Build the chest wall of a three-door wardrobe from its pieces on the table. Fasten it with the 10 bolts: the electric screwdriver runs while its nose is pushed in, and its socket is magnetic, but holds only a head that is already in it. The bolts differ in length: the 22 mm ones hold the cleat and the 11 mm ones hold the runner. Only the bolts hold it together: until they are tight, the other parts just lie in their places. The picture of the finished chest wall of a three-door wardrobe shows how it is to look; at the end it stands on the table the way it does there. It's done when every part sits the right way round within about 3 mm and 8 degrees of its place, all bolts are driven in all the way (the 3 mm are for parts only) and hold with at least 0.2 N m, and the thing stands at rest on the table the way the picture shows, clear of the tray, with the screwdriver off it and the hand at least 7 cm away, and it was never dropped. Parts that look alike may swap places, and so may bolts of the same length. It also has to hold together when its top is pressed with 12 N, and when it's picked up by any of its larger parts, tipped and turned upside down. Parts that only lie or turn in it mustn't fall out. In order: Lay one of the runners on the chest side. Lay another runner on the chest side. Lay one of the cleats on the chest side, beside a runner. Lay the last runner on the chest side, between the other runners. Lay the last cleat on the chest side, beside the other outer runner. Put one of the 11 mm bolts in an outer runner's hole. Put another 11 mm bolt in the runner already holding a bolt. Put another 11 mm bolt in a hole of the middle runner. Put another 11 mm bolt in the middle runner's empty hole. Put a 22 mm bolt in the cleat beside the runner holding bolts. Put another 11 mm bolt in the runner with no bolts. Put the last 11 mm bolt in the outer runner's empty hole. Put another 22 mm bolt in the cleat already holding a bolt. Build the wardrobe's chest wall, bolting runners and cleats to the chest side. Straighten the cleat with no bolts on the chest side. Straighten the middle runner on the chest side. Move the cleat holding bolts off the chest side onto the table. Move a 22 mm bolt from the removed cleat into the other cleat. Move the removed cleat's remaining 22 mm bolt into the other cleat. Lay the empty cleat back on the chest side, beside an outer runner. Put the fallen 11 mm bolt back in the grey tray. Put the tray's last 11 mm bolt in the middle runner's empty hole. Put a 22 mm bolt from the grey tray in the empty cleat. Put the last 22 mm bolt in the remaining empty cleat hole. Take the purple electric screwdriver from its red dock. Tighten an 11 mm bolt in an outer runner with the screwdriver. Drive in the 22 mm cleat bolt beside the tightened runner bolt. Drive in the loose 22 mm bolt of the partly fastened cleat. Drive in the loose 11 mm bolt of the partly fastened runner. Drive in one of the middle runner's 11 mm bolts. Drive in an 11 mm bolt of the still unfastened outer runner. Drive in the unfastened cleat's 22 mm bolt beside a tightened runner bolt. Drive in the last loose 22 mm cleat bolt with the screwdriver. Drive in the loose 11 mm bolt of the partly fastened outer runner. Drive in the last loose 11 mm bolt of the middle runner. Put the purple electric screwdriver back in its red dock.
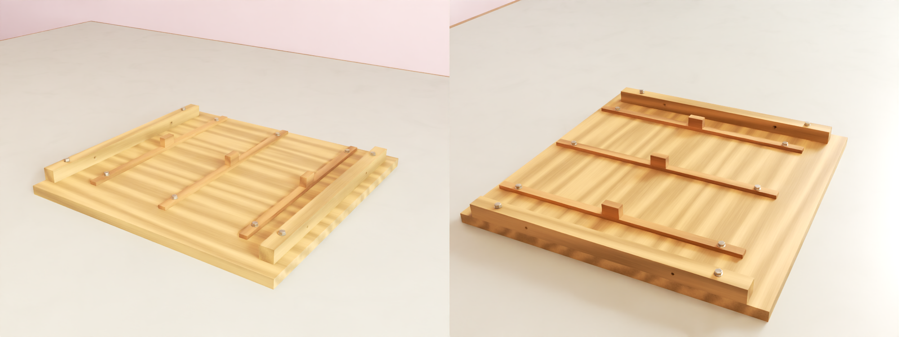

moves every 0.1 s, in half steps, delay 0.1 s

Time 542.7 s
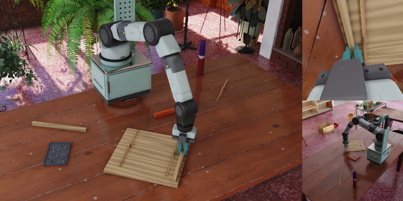C532 R538762557501600500404501527014e509639599

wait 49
R500504500
hold
hold
hold
hold
hold
hold
R498500500498500502514
R500500500498500502512
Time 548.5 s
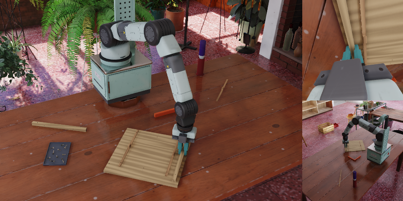C532 R538762557500600500404500527014e509639599

R500500500500500500500
hold
hold
R500490500
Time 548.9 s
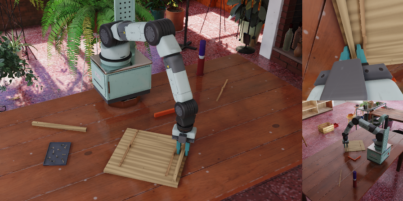C532 R538762557500600500404500527026e510639599

R500478500500500500504
R509462511500496500500
R518450529500490500500
R532452556500482500500
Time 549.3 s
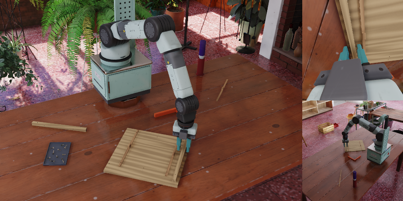C532 R539756559500600500403500525030e509636601

R540466581500476500500
R545480601500472500500
R546486607500470500500
R546490607500470502500
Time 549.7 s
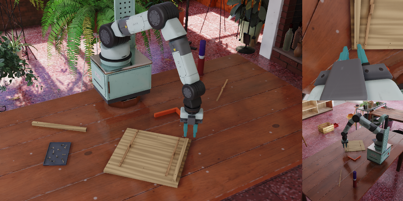C532 R547750576500600500400500508030e513626610

R543496601500470502500
R545498597500470500500
R549498599500470500500
R549496597500472500500
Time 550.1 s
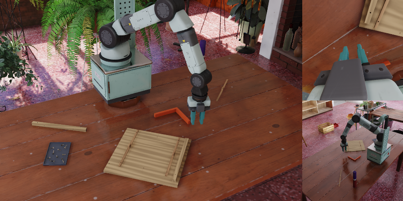C532 R557749597500600500401500486030e520621622

R551494603500470500500
R545496601500470500500
R545500605502470500500
R545504603502470500500
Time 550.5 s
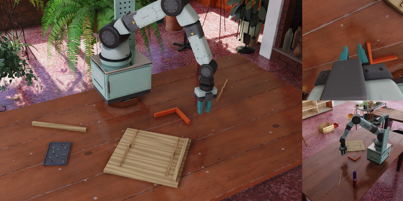C532 R567748619500600499407500464030e526620634

R545504603500470500500
R545504603500470500500e526510554
R545506601500472500500
R547506597500472500500
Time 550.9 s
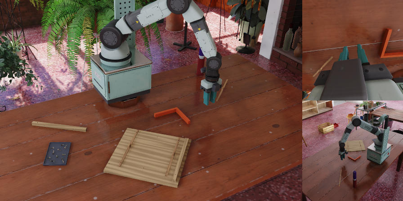C532 R577749640500600500416500445030e532621646

R547506603500470500500
R549506601500470500500
R549504597500470500500
R549510599500470500500
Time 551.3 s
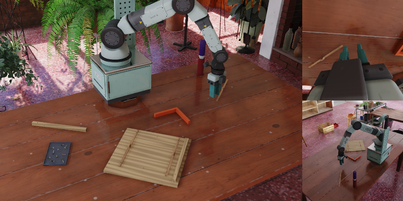C532 R587750661500600499430499429030e537625658

R547516599500470498500
R545520599502470498500
R547520601502470500500
R542516589500474500500
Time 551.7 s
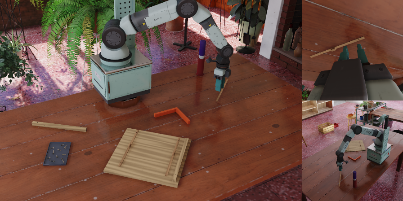C532 R597753682500600500447500415030e541633669

R536512584500476500500
R528508560500482498500
R521506539500488498500
R511502517
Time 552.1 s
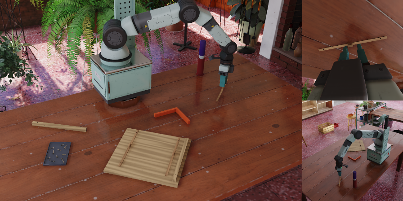C532 R604755697500600499461500408030e544643678

hold
hold
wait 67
R498504500
R498510500
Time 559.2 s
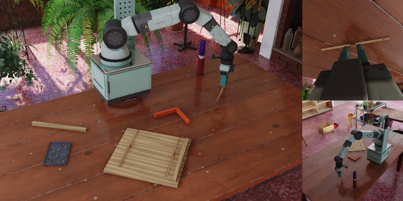C532 R605756698501600499462500408030e545644680

R496520500
R494530500
R496534500
R498530500
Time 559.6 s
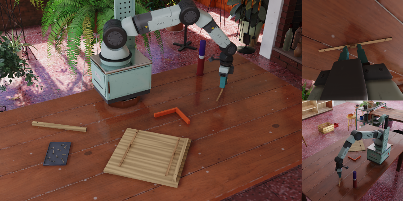C532 R604759699501600499462500408030e545646680

R500516502
hold
hold
hold
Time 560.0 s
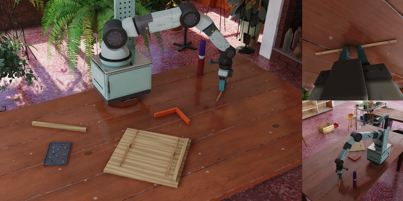C532 R604763699501600499462500408030e546649681

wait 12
R500500500500500502470
hold
hold
hold
hold
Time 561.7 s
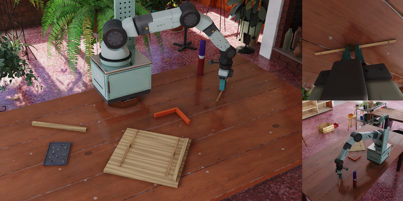C532 R604763699500600499462499408017e546650680

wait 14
R502496500
R502486500
R498470494
R484454475
R468450450
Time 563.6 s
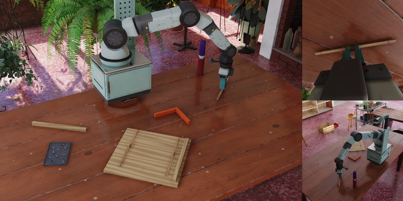C532 R603760698500600499462499408017e546647680

R451460425500498500500
R442476412
R439488402
R439492400500498502500
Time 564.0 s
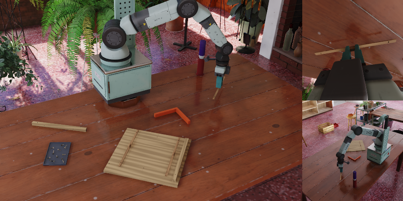C532 R595752685501600500463500407017e541633671

R443492402
R447488403
R443488402500498500500
R441486400
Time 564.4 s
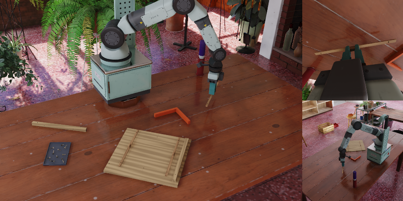C532 R582750664500600500464500407017e536624658

R441484406500498500500
R439482408e459470433
R431488407498498502500
R427492409500498502500
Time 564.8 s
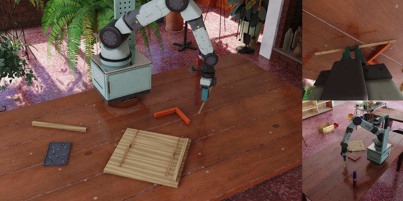C532 R570747644500600500465500406017e529618644

R430496411500498500500
R432496417500498500500
R426496417
R422496415500496502500
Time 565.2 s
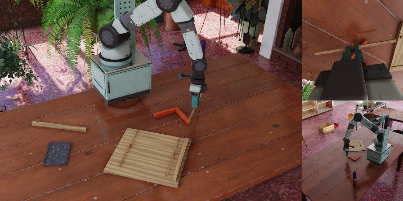C532 R555746625500600500467500406017e520614631

R422500411
R423502409
R426502413500498500500
R426504413
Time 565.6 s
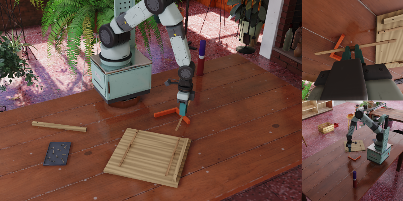C532 R539746607499600500468500405017e508612618

R434506412498498500500
R435508406498498500500
R435510404500496500500
R433514402
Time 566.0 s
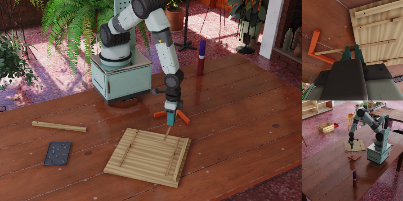C532 R524747589499600500470500405017e495614606

R433514408500498500500
R436516412
R444520420498498500500
R462524439
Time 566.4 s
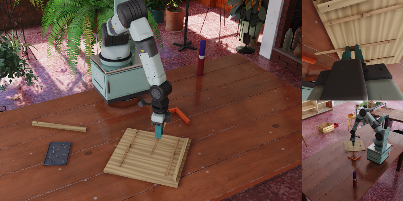C532 R510750569499600500472500404017e481620595

R475524462
R489520483
R498510494
R500504498
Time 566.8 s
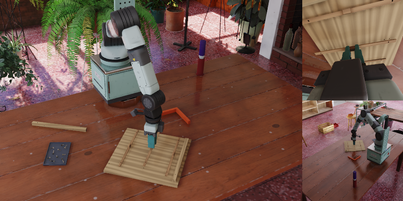C532 R504755560499600500473499404017e476625590

R500500500
hold
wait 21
R498502500
R496508500502498500500
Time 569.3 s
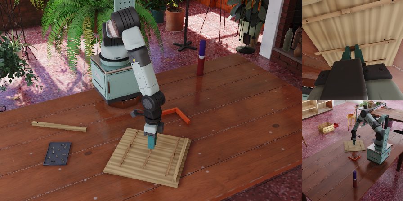C532 R504755560499600499473499404017e476626590

R492516501
R494520500500498498500
R496518500
R500512500
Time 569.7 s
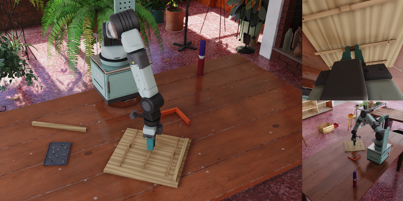C532 R503758560500600500474500404017e476628589

hold
hold
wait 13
R498500500
R496500498498502500500
